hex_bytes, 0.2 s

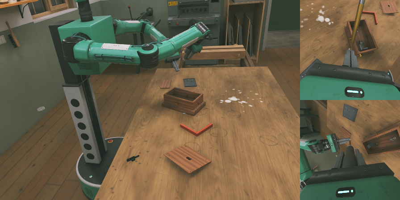R 195 460 1408, -28 78 56, 36 63 -69, 35. L 133 604 1523, 31 74 -59, -88 0 -47, 2. Base. Camera 801, -5 48 88, 100 10 0

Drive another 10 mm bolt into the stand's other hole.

80680287E800800800FF5800800800800800800FF6800800800
